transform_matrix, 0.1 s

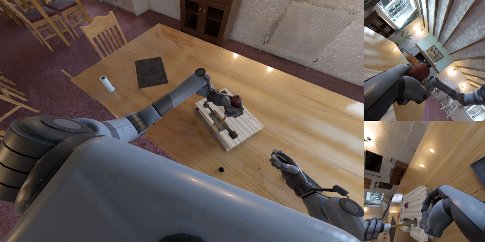R 359 -287 120, 35 94 1, 77 -29 -57, 0, tips 18 39 107, 24 50 109, 6 43 72, -13 41 64. L 400 -91 234, -91 -42 3, -42 91 -2, 0, tips 38 -58 105, 24 -36 71, 6 -35 71, -12 -31 66. Base. Head 21 62. Camera 111 23 648, 43 17 -88, 36 -93 0
right matrix: 0.527 0.772 0.354 0.359 -0.205 -0.289 0.935 -0.287 0.825 -0.566 0.006 0.120; gripper: 0.000; thumb: 0.018 0.039 0.107; index: 0.024 0.050 0.109; middle: 0.006 0.043 0.072; ring: -0.013 0.041 0.064
left matrix: 0.022 -0.424 -0.905 0.400 0.031 0.905 -0.423 -0.091 0.999 -0.018 0.033 0.234; gripper: 0.000; thumb: 0.038 -0.058 0.105; index: 0.024 -0.036 0.071; middle: 0.006 -0.035 0.071; ring: -0.012 -0.031 0.066
base: 0.000 0.000 0.000
head: 0.366 1.086

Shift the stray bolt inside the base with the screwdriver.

right matrix: 0.527 0.773 0.354 0.359 -0.205 -0.289 0.935 -0.286 0.825 -0.565 0.006 0.120; thumb: 0.018 0.040 0.107; index: 0.024 0.050 0.108
left matrix: 0.016 -0.423 -0.906 0.400 0.029 0.906 -0.423 -0.091 0.999 -0.019 0.027 0.234; thumb: 0.037 -0.065 0.102; index: 0.025 -0.043 0.055; middle: 0.007 -0.043 0.058; ring: -0.013 -0.041 0.054
